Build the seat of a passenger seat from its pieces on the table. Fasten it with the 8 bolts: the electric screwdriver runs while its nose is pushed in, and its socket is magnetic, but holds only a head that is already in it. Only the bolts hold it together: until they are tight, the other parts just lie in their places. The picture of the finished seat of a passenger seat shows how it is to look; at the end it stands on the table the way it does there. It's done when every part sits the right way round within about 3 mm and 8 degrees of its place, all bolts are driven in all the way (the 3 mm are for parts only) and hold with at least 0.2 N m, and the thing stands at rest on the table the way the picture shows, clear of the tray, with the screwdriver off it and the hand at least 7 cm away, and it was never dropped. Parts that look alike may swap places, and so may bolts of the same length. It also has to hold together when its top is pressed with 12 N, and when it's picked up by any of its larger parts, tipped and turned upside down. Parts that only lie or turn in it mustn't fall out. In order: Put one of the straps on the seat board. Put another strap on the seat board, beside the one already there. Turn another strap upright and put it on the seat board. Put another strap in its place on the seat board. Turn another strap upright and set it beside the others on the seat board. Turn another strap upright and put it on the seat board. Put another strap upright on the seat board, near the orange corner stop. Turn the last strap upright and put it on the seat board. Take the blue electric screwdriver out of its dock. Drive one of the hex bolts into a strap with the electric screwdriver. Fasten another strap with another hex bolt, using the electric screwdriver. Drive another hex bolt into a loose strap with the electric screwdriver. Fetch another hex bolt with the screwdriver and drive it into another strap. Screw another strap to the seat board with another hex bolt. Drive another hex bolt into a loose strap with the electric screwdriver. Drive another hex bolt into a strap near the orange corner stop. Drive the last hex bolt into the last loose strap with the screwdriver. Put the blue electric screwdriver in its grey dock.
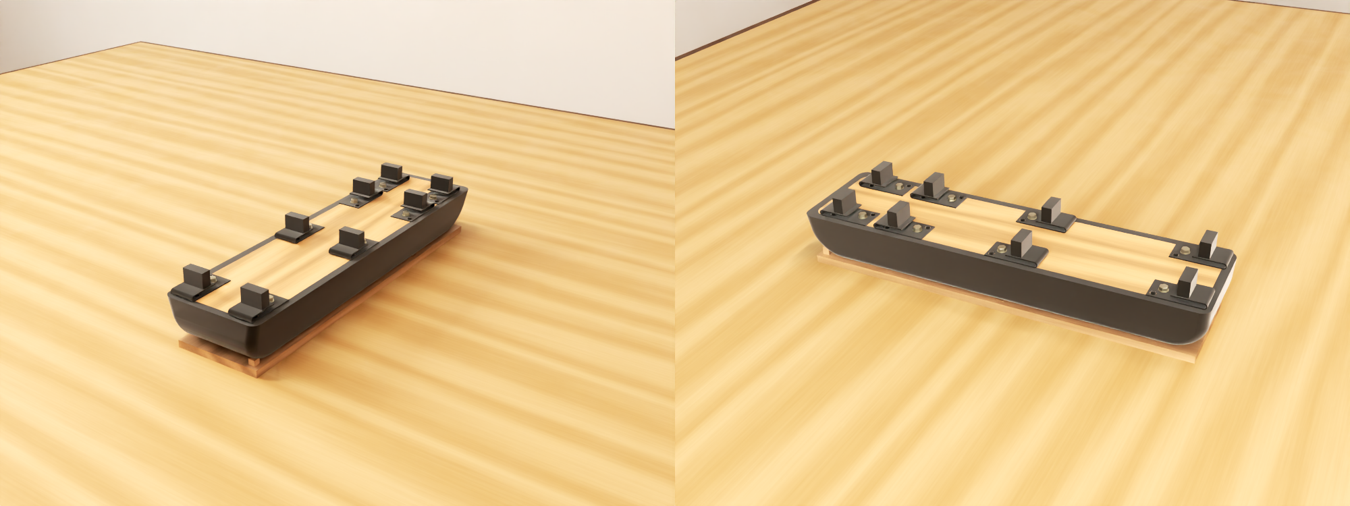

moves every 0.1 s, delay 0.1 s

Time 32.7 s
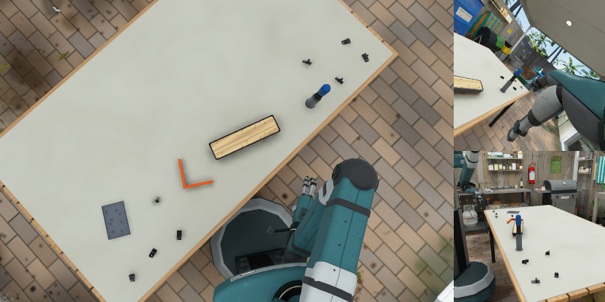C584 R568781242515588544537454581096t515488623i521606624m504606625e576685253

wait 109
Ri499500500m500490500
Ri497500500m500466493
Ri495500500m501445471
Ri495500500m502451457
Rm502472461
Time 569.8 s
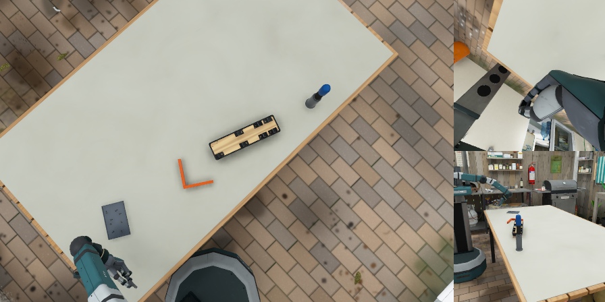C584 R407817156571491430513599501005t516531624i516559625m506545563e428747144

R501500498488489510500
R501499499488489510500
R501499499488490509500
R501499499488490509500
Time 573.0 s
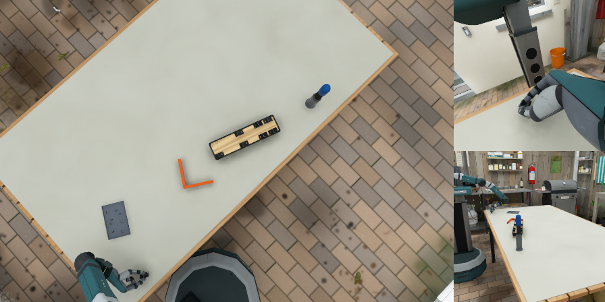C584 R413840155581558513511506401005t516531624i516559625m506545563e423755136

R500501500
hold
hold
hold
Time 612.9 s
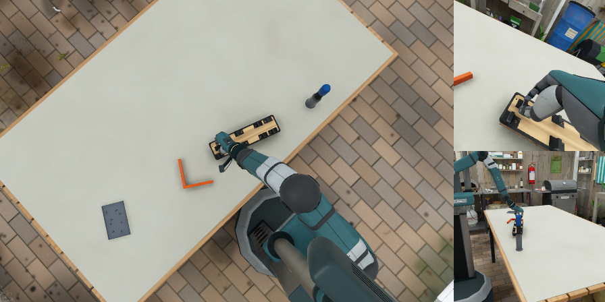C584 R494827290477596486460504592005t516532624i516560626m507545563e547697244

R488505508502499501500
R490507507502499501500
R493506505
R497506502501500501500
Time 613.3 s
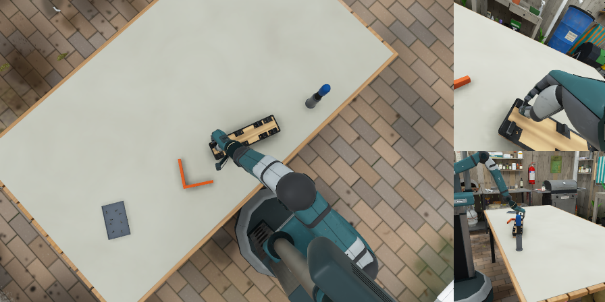C584 R489829293476596488459501591005t516532624i516560626m507545563e545700245

R499506500
R500505500
R501504500
Rt502510497
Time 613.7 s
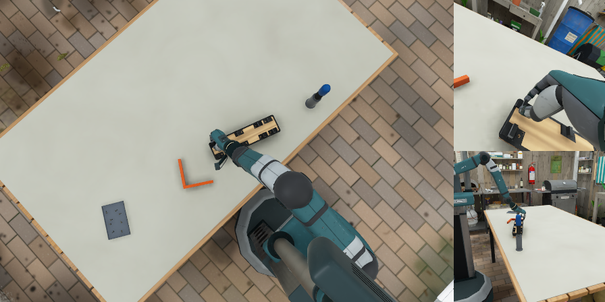C584 R488831294475596489459500591005t516532624i516560626m507545563e544703246

R501501500
hold
hold
hold
hold
hold
Rt501509498
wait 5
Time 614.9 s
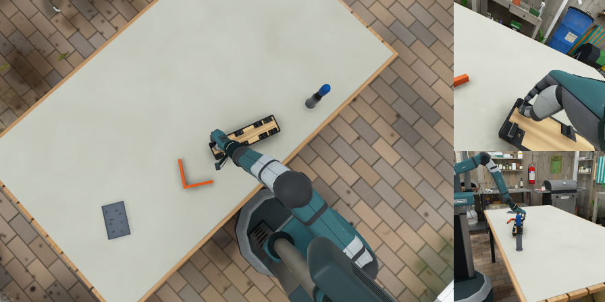C584 R489832294475596489459500591005t516532624i516560626m507545563e544703246

hold
hold
hold
Rt500510497
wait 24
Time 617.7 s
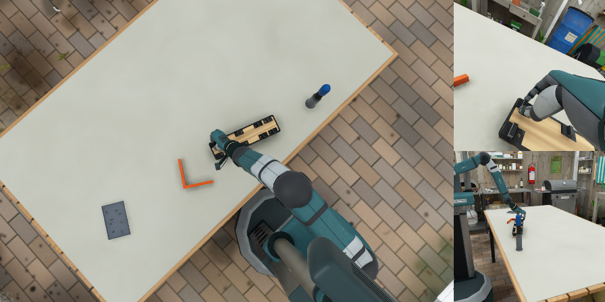C584 R489832294475596489459500591005t516532624i516560626m507545563e544703246

hold
Rt500506498i500494498
Rt500501500i500499500
R500499500t500498500i500502500
Rt500496500i500504500
R500498500t500499500i500501500
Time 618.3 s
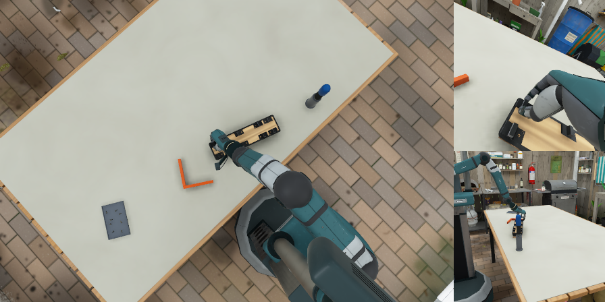C584 R489832294475596489459500591007t516531624i516561626m507545563e544703246

R501497501t500498500i500502500
R503495502t500496500i500506500m500500502
R506492502500501500500m500499507
R509489503500502500500i499505500m500499506
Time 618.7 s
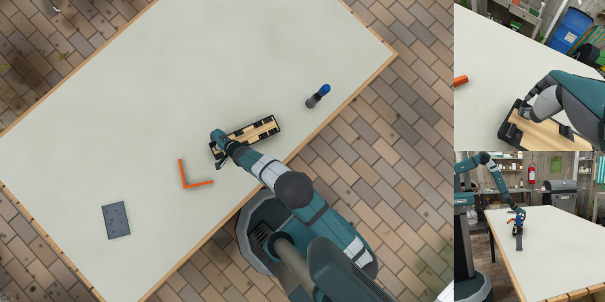C584 R489830294476596489459500591012t516528624i516564626m507545563e544702246

R511487505500502500500m500500506
R511488505500502500500t499499500m499500506
R509491504500502500500m500500502
R506495502m500500502
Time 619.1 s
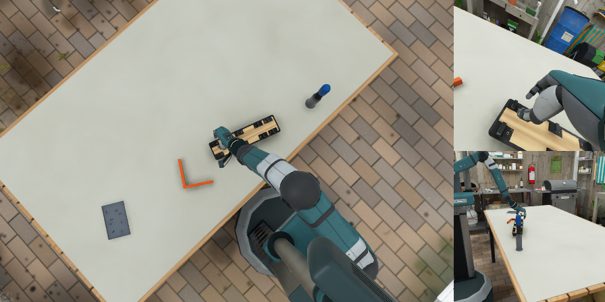C584 R493826296475596490462500592016t516525624i515569626m507544571e548698246

Rm500500502
R501499500
hold
hold
hold
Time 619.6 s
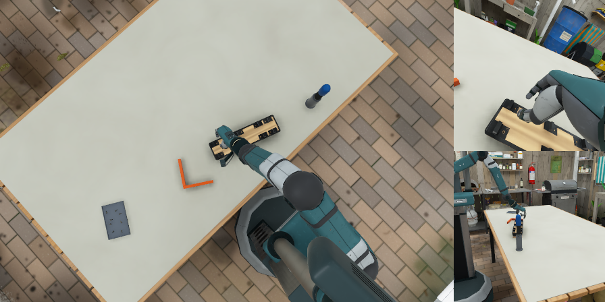C584 R495824296475596490463500593017t515524624i515569626m506544574e549696246

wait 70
R501499500t500498500i500502500
R504498501502499499500
R509495503504497498500t500495500i500505500
R517491506507494496500
R523488507509492494500t501494500i500506500
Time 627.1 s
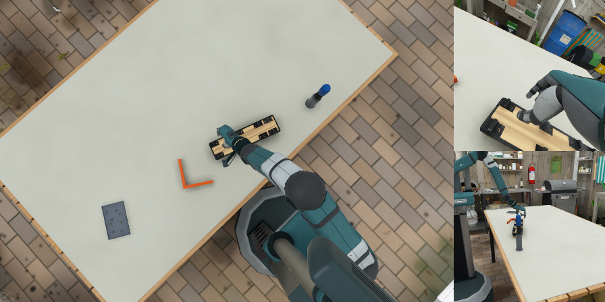C584 R497823297477597493460497591022t515521624i515573626m506544574e550695246

R526486508511491493500t501494500i500505500
R529485509512490492500t500494500i500505500
R531483509513490491500t500493500i500507500
R532483509513490491500
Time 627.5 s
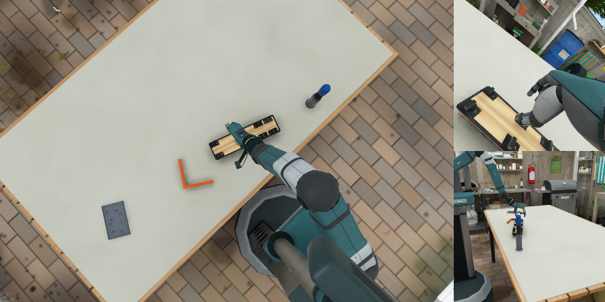C584 R509817302488599508446487583031t515515624i515579626m506544574e555689246

R532484509513491490500t500492500i500508500
R532486509513491490500
R532487510513492489500t500492500i500507500
R532488510512492489500t500493500i500506500
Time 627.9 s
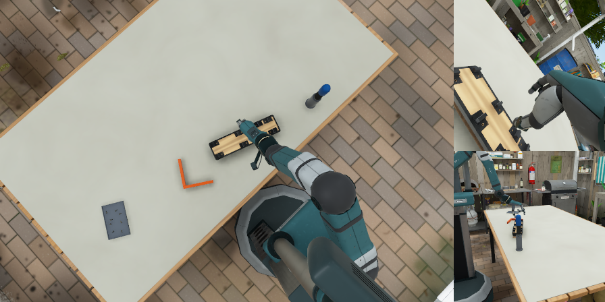C584 R523810306500596527433480572044t515507624i515587626m506544574e563683245

R533490509512493488500t500493500i500506500
R532491509512493488500t500493500i500506500
R531492509512493487500t500495500i500505500
R532492509512494487500t500494500i500506499
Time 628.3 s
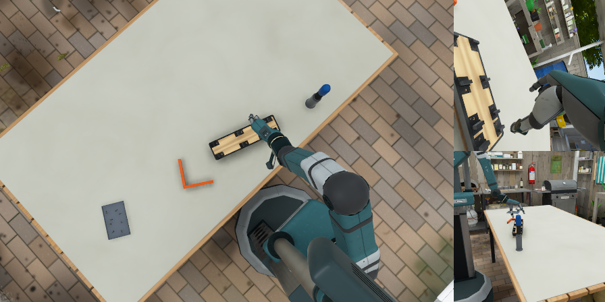C584 R537805311512589544422481560057t515498624i515596626m506544574e569680245

R532492510511495487500
R531492509511495486500t500494499i500506499
R531492509511495486500
R531493510511495486500t500495499i500504499
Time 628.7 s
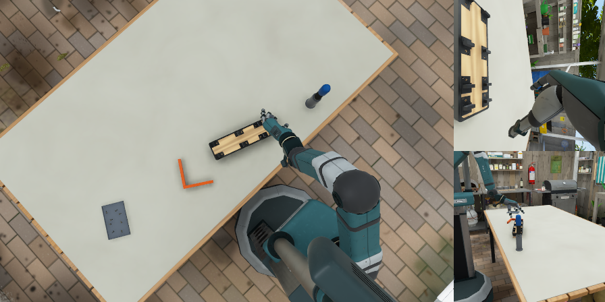C584 R550801315524576560414488550066t515492624i515603625m506544574e574678246

R531494510511496485500
R532495510510496485500
R532497510510497484500i500501500
R532499510510497484500
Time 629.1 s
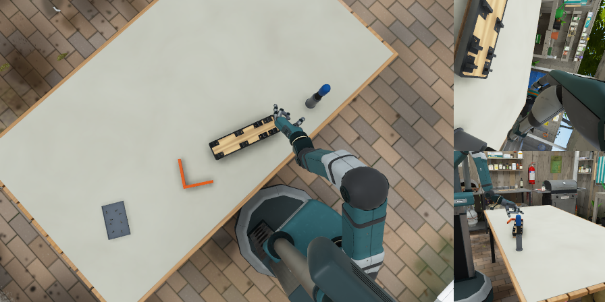C584 R563798320535559573410500543072t515488623i515605624m506544574e579679248

R531499510509498484500
R531498510509498484500
R530498510509498484500
R529499510508498484500
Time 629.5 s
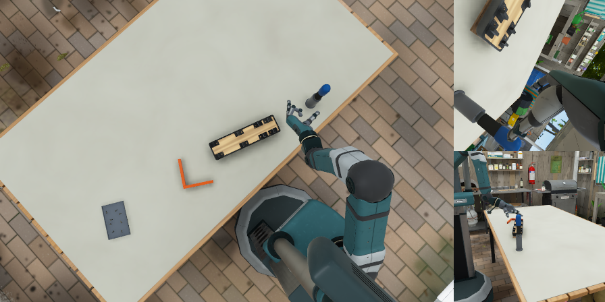C584 R576797324544539581410516541071t515488623i515604624m506544574e583681252

R528501509507499485500
R524501508506499487500
R517501506504500490500
R511500504502500494500
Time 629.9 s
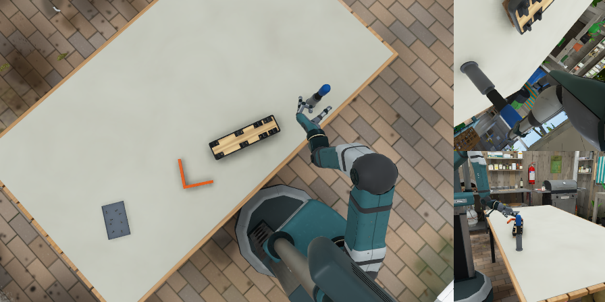C584 R587796328548521585414530542071t515488623i515604624m506544574e588685256

R506500501
hold
R501500500
hold
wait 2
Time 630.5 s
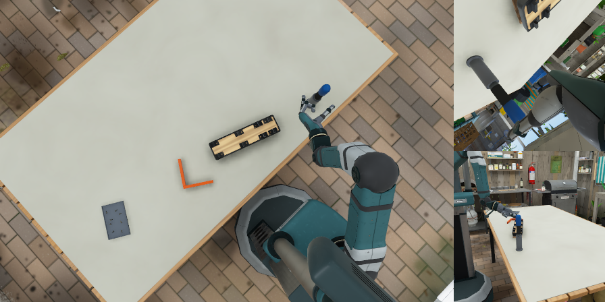C584 R589796329549518585415533542071t515488623i515604624m506544574e589686257

hold
Ri502501500m499500509
Ri504502500m499507529
Ri505501500m498534546
Ri504501500m499555540
Rm499550521
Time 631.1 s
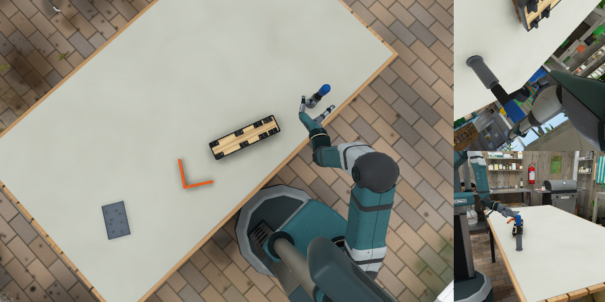C584 R589796329549518585415533542080t515488623i519604625m505561614e589686257

Rm499533505
Rm500515500
hold
hold
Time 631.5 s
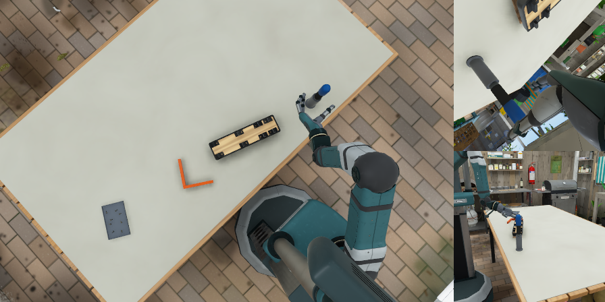C584 R589796329549518585415533542096t515488623i521606624m504605626e589686257

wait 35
R503500503501500500500
R506501507501501500500
R511504514501502500500
R515507520501503500500
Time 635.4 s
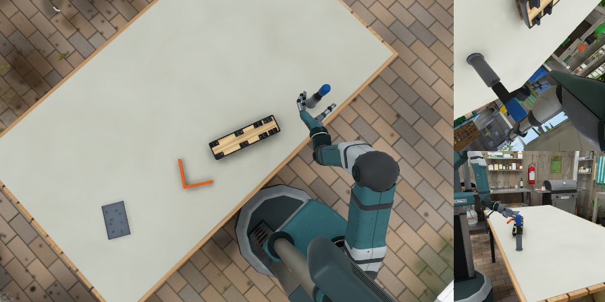C584 R591796331551518585416532544096t515488623i521606624m504606625e590687258

R518507525501504500500
R519506526500504500500
R518505524500504500500
R516504521500503500500
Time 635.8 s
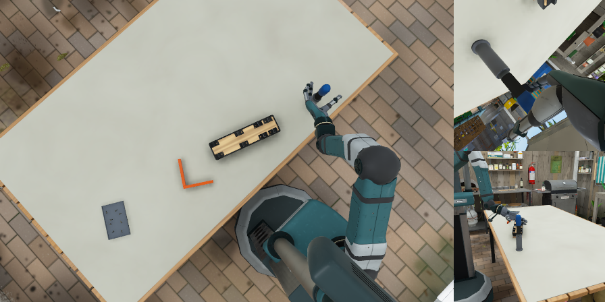C584 R599799342555517582419532549096t515488623i521606624m504606625e593692261

R514504519500503500500
R513503517500502500500
R511502513500502500500
R508501509
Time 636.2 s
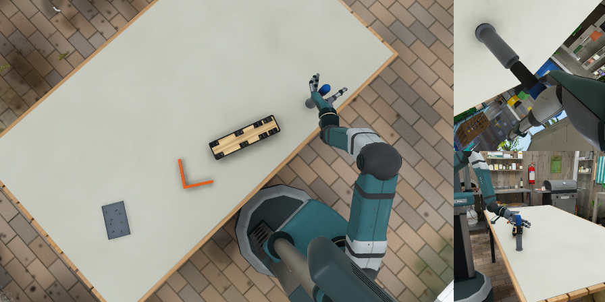C584 R605801350559516579421532552096t515488623i521606624m504606625e596696264

R505500506500501500500
R503500504
R502501501
hold
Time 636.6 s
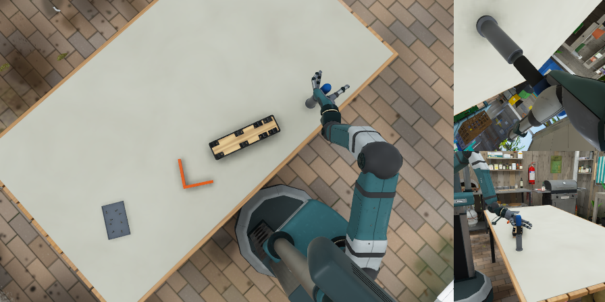C584 R607801352560516579421532553096t515488623i521606624m504606625e598697265

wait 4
Rt501504501i500491502m500498500
Rt507519504i500460499m500481498
Rt514551498i500436474m501443477
Rt516566484i500447444m501438450
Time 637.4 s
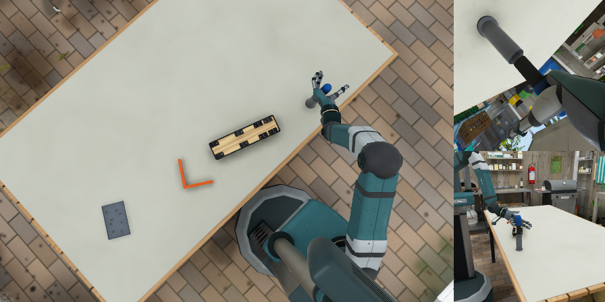C584 R607801352560516579422532553088t517493625i521591627m504601625e598697265

Rt512556477i500477443m499458447
Rt506527483i501499467m499488465
Rt502511491i500503488m501499484
Rt501506495i500504488m501501487
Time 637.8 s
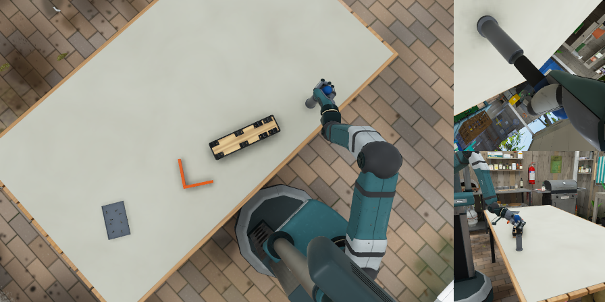C584 R607802352560517578422532553000t533557609i521538576m505539576e598697265

Rt501507495i500505488m501501487
Rt500504497i500506486m501502486
Rt500505497m501503485
Rt499504497i500507485m501504485
